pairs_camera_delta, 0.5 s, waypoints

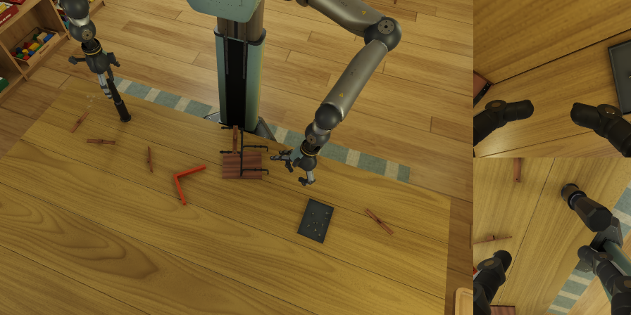R -466 -274 1210, 3 52 85, -11 -85 52, 66, tips 0 -51 151, 23 92 138, 0 33 152, -23 92 138. L 211 67 1188, -15 60 79, 63 67 -39, 31, tips 0 25 129, 23 -103 129, 0 -24 131, -23 -102 129. Base. Camera 1143, 0 -53 -85

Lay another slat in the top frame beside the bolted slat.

R: position x=+39 y=+66 z=-10 rotation rx=+0.5 ry=+1.0 rz=-3.4 grip=+16 thumb thumb_x=+0 thumb_y=-1 thumb_z=-6 index index_x=+0 index_y=+11 index_z=-8 middle middle_x=+0 middle_y=+14 middle_z=-6 ring ring_x=+0 ring_y=+11 ring_z=-9 | L: position x=+0 y=+0 z=+0 rotation rx=+0.0 ry=-0.1 rz=+0.1 grip=+1 thumb thumb_x=+0 thumb_y=+0 thumb_z=+0 index index_x=+0 index_y=+0 index_z=+0 middle middle_x=+0 middle_y=+0 middle_z=+0 ring ring_x=+0 ring_y=+0 ring_z=+0 | base forward=+0 left=+0 turn_left=+0.0
